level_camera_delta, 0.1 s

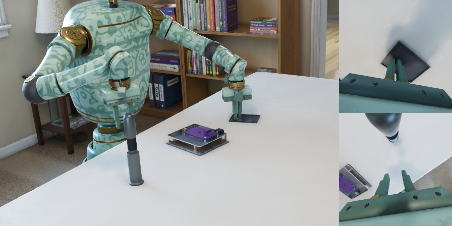R -190 553 1472, 0 100 1, -92 0 -38, 33. L 221 701 1851, 0 100 0, 100 0 9, 6. Base. Camera 1476, -3 34 94, 100 8 0

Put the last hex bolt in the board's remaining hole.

R500500500 L501495503500512499497 B500500500
